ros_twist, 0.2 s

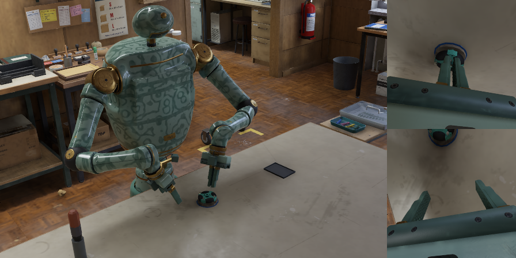R 431 -199 864, 0 42 -91, 100 1 0, 90. L 413 12 817, 17 -39 -90, 92 40 0, 6. Base. Camera 1682 -1003 1797, -73 54 -41, 61 79 -4

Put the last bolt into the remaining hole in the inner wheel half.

right_twist: {linear: {x: 0.000, y: 0.000, z: 0.000}, angular: {x: 0.00, y: 0.00, z: 0.00}}
right_gripper: {position: 0.090}
left_twist: {linear: {x: -0.002, y: -0.001, z: -0.010}, angular: {x: 0.00, y: 0.00, z: 0.00}}
left_gripper: {position: 0.006}
cmd_vel: {linear: {x: 0.000, y: 0.000}, angular: {z: 0.00}}
